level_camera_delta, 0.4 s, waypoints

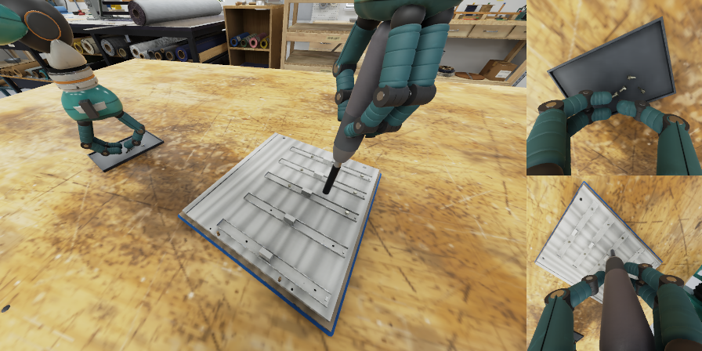R 107 98 195, -2 100 -5, 18 -4 -98, 21, tips 0 -18 143, 12 21 146, -12 18 146. L -340 261 350, 0 100 0, 89 0 46, 6, tips 0 12 129, 12 -11 130, -12 -11 130. Base. Head 15 45. Camera 276, 0 71 71, 100 0 0

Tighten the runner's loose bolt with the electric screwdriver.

R534508477499500500485t500523489i500477490m500485494 L500500500500500500499t500500500i500500500m500500499 B500500500 E499500
